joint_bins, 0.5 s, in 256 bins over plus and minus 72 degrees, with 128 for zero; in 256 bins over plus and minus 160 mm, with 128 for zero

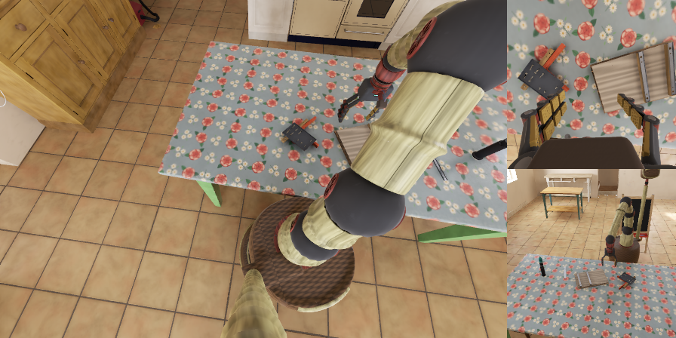R joints 47 9 27 93 1 51 -28, 404 -401 955, 0 1 -100, -34 -94 -1, 107. Torso joints 155. Base. Camera 31 168 1623, 38 -13 -91, -31 -95 0

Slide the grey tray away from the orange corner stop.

109 126 135 136 130 116 104 206 128 128 128 128
